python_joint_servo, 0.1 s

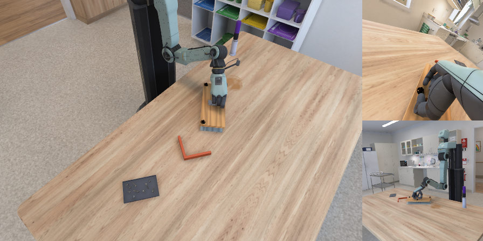R joints -20 -1 122 -26 -92 52, 533 84 61, 8 12 -99, 80 -60 -1, 15, tips 22 32 128, 23 80 130, 8 53 90, -13 48 80. Torso joints 597. Base. Camera 1158 -508 945, -55 30 -78, 48 88 0
arm.servo_j([-0.345, -0.018, 2.126, -0.456, -1.606, 0.900])
arm.gripper.move(0.015)
arm.move_thumb(0.022, 0.032, 0.128)
arm.move_index(0.023, 0.080, 0.130)
arm.move_middle(0.008, 0.053, 0.090)
arm.move_ring(-0.013, 0.048, 0.080)
torso.move(0.597)
base.move(0.000, 0.000, 0.000)

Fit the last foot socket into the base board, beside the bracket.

arm.servo_j([-0.314, 0.003, 2.131, -0.451, -1.638, 0.849])
arm.move_thumb(0.023, 0.032, 0.128)
